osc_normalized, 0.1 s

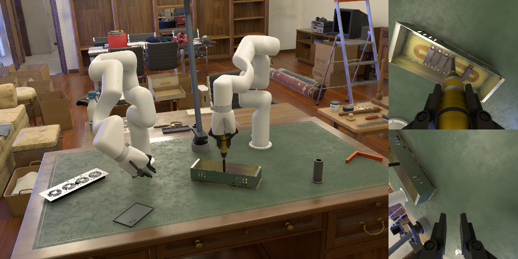R 408 -329 121, -18 67 -72, 7 -72 -69, 19. L 403 9 203, 1 0 -100, -12 -99 0, 32. Camera 1867 -446 856, -91 20 -36, 24 97 -5

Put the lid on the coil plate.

[-0.058, -0.109, 0.001, -0.098, 0.120, -0.178, 0.57, 0.000, 0.000, 0.000, 0.000, 0.000, 0.000, 1.00]
